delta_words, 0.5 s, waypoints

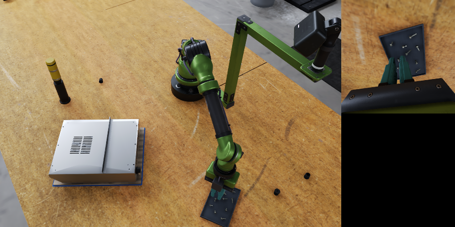R 151 961 481, -5 99 -9, 87 0 -49, 13. Camera 997, 0 75 66, 100 1 0

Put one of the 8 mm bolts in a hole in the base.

R right 3 down 19 away 5 tipaway 0
